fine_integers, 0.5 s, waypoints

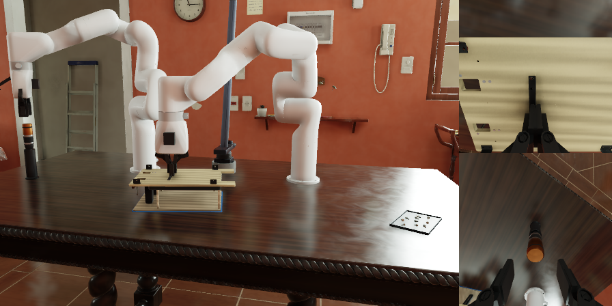R 284 -702 263, 0 0 -100, -85 -52 0, 63. L 418 -65 110, 0 0 -100, -23 97 0, 0. Camera 1505 368 386, -96 -22 -19, -22 97 1
28414,-70230,26324,27373,-15339,30,6251,41778,-6490,10999,-3672,31166,-19,2

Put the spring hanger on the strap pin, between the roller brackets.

28412,-70235,26328,27453,-15272,4,6250,41806,-6502,10894,-3871,31219,-65,0
